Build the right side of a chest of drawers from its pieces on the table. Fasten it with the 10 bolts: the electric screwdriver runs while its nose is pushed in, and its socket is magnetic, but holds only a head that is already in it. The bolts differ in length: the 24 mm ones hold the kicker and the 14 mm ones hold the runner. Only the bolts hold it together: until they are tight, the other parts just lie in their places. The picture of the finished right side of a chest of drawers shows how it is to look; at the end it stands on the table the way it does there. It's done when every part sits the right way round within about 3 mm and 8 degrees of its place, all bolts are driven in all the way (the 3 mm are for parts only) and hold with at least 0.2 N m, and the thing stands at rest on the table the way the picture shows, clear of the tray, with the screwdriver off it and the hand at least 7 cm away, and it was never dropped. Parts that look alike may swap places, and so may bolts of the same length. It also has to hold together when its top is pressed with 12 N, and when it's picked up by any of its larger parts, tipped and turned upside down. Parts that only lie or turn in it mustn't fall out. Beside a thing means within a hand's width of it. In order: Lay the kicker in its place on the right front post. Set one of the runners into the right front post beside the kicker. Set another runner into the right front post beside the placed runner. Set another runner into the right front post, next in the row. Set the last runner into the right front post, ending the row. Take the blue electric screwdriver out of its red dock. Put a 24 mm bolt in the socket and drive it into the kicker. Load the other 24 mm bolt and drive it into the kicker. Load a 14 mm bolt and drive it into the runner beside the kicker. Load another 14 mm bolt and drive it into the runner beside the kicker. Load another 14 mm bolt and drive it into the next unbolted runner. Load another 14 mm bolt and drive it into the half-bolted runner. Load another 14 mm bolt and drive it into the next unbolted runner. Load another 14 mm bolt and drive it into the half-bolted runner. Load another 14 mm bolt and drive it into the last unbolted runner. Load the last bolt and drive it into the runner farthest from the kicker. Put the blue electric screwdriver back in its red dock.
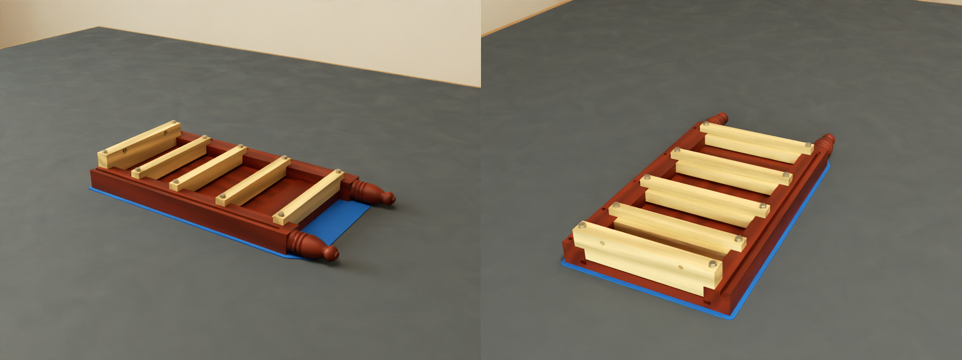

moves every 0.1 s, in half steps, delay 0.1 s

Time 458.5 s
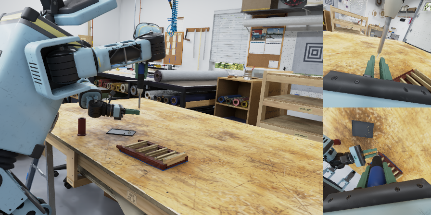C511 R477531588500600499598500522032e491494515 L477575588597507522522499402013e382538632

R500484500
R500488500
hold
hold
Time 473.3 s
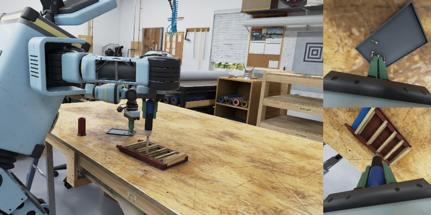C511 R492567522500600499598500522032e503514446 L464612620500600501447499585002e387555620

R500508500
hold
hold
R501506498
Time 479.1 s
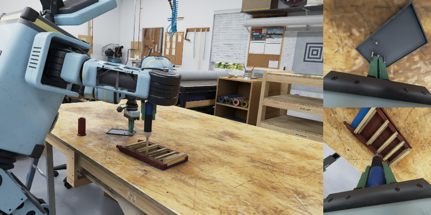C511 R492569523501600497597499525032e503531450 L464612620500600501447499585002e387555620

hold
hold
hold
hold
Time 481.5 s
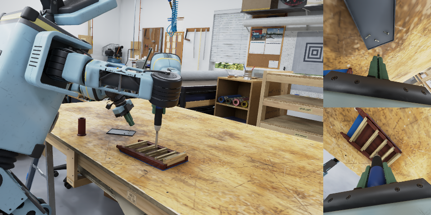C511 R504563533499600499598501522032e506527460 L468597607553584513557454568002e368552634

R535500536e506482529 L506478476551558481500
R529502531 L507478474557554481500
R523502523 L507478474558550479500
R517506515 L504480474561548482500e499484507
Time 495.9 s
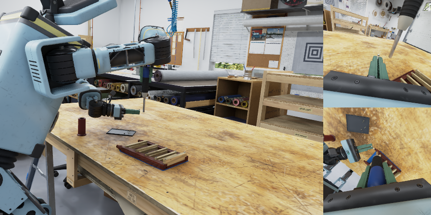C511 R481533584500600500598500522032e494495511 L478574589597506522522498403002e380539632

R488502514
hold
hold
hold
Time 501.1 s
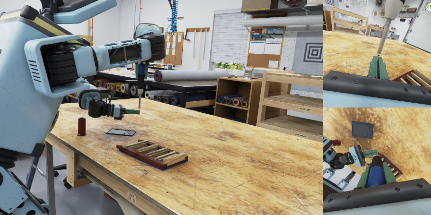C511 R477533589500600500598500522032e492494514 L478575589597507522522498403002e380540632

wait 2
R500500500
R500504500
R500508500
R501508498
R501510498
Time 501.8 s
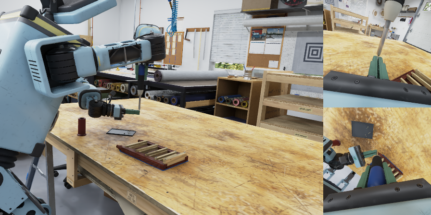C511 R477534589500600500597500522032e492495514 L477576589597508522522498403002e380540632

R501510498
R500510500
R500512500
R500512500 L500492500500500497505
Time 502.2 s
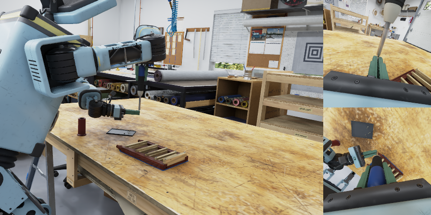C511 R477536589500600500597500522032e492496514 L477576589597508522522498403002e380540632

hold
hold
L501494498
R500504500
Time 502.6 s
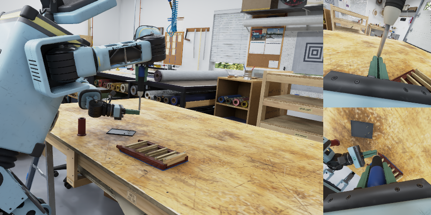C511 R477536589499600500597501522032e492496514 L478576589597508522522498403003e380540632

R500498500
R500496500 L500496500501500498500
hold
hold
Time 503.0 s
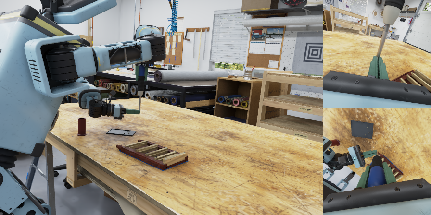C511 R477535589500600500597500522032e492495514 L478575589597507522522498403001e380540632

hold
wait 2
R500500500 L498500499500500500514
L498500499500500500512
R500500500500500500500
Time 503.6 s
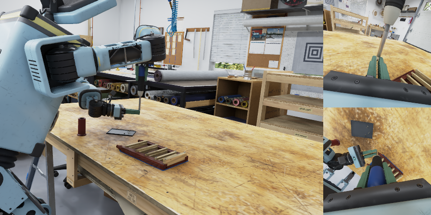C511 R478535588500600499598500522032e492495515 L478575589597507522522498403013e380540632

hold
hold
hold
hold
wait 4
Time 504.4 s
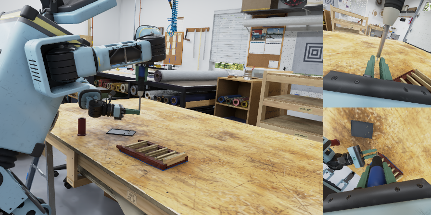C511 R477535588500600500598500522032e492496514 L477575589597507522522498403013e380540632

R499494502
R499490502
R498488499
R498486499
R500482500 L500500500
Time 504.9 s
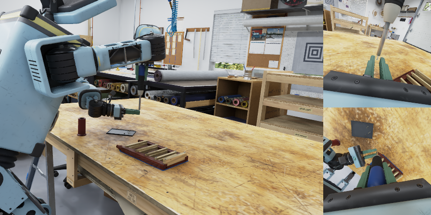C511 R477534588500600500598500522032e492494515 L477575589597507522522498403013e380540632

R500480500
R500480500
R500482500
R500488500
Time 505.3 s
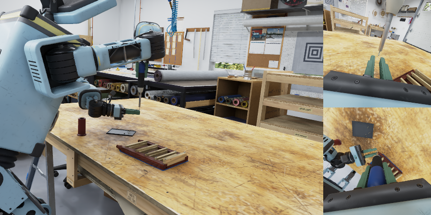C511 R477530589500600500597500522032e491493515 L478575589597507522522498403013e380540632

R500494500
hold
hold
hold
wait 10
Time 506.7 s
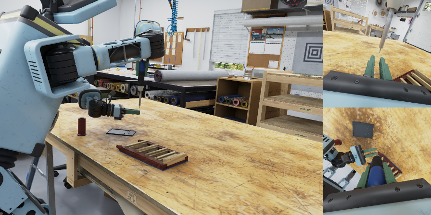C511 R477529589500600500597500522032e491492515 L478575589597507522522498403013e380540632

hold
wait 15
R501502496 L491498498
R506506490 L480498496500500500496
R514514481 L469504499498500506500
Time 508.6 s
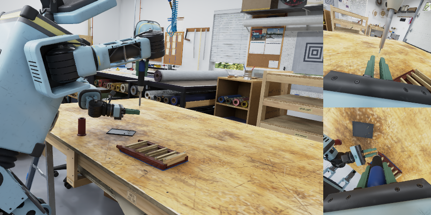C511 R478530588500600500597500522032e492493514 L476575589597507522522498403013e379540633

R521522470 L463510502495500514500
R526532461 L471518515491500529500
R530536457 L482524524487500542500
R531540455 L488528529483498549500e496434520
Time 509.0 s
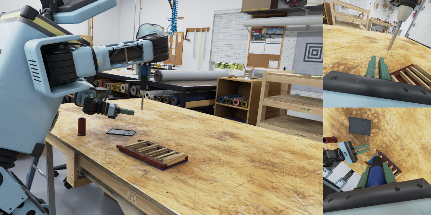C511 R483536581500600500598500522032e498497505 L470578591595524521523497403009e375534637

R532540454 L488532532482498551500
R532540454 L487534533483498552500
R531536455 L484532534484496555500
R531538455 L484530531482496554500
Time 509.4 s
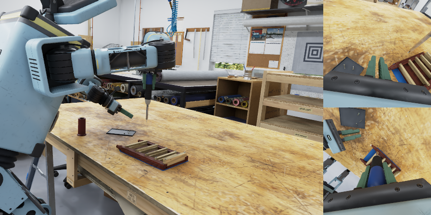C511 R490545571500600500598500522032e503503494 L467586598577561518526495404009e376518639

R530536457 L483528528483496552500
R529536458e513514452 L482528529485496551500e525452484
R530534460 L481524531485494551500e516492490
R529534464 L479526530486494552500e518516492
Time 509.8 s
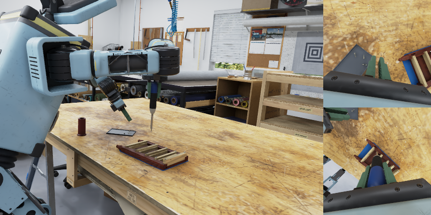C511 R496554561500600500598500522032e506507484 L463592605548587512531496405009e380509637

R523532467 L476528530485496553500
R521524473 L479526530486496549500
R514518478 L482526529489496543500
R509514484 L484534531491498532500
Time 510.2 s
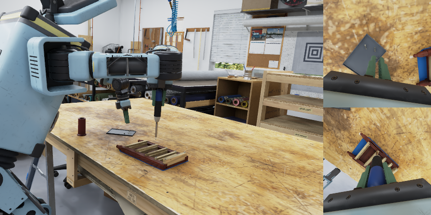C511 R501561555500600500598500522032e507511477 L459598612511599503535499407009e386514633

R505508491 L488540535495498517500
R503502497 L491538532
L493528523
L497514513
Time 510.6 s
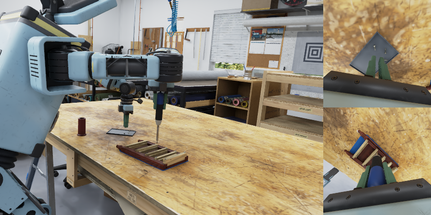C511 R503563553500600500597500522032e507511476 L457605619499600500537500407009e387520632

hold
hold
L500500500
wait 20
L502502501
L503504503500496500500
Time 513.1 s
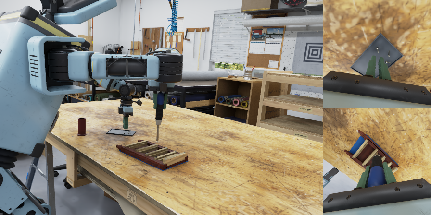C511 R503562553500600500598500522032e507511476 L457607620500600501537501407009e387520632

L506506502500494500500
L507506504500494500500
L506506502500494500500
L506506502500494500500
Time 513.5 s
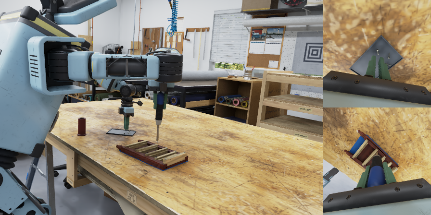C511 R503562553500600500598500522032e507511476 L458608621500600501540501409009e388522631

L506508502500492500500
L506508502500492500500
L506508502
L503508503500498500500
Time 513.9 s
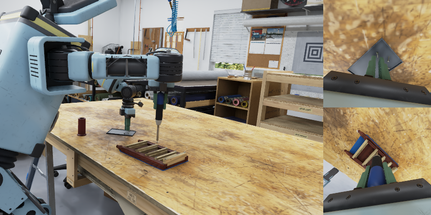C511 R503562553500600500598500522032e507511476 L459610621499600500545501411009e390523630

L502510501e505500494
L502510501
L500510500
L497512500
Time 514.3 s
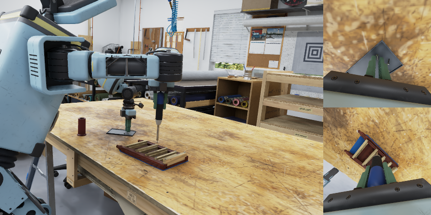C511 R503562553500600500598500522032e507511476 L460612622499600500546501411009e391524629

L499508502
R500498500 L500500500
hold
hold
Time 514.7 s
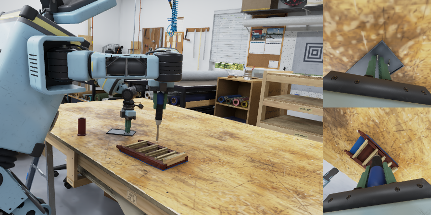C511 R503563553500600500598500522032e507511476 L460612621499600500546501411009e391524629

hold
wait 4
L499500502500500500497
hold
hold
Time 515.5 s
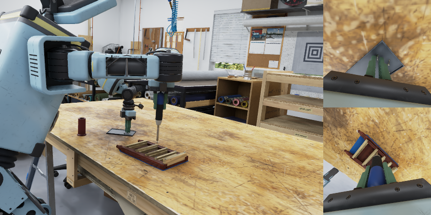C511 R503563553500600500598500522032e507511476 L460612622499600500546501411003e390524629

L500500500500500500497
hold
hold
L500500500500500500505
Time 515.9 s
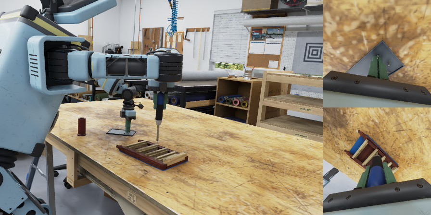C511 R503563553500600500598500522032e507511476 L460612622499600500546501411002e390524629

hold
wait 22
R498502506
R495506512
R496508510
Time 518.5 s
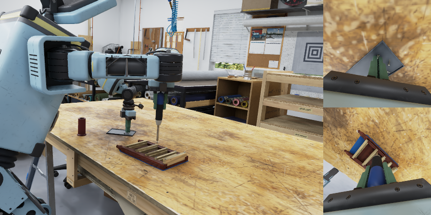C511 R502563554500600500598500522032e507511477 L460612622499600500546501411002e390524629

R499508504
R500510500
R498510499
R498508499
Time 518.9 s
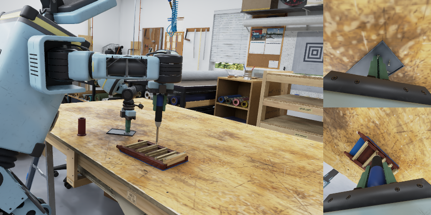C511 R502566555500600500598500522032e507513478 L460612622499600500546501411002e390524629

R500508500
R500508500
R500510500
R500510500
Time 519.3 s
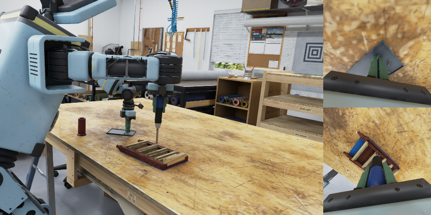C511 R502567555500600500598500522032e507513478 L459612622499600500546501411002e390524629

hold
hold
R499508502
hold
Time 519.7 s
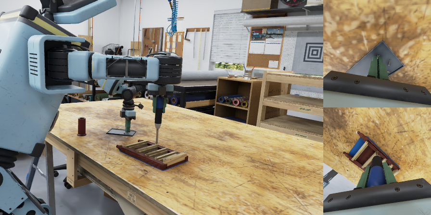C511 R502567555500600500598500522032e507513478 L459612622499600500546501411002e390524629

R498508499 L500500500
R500508497
hold
R501508498
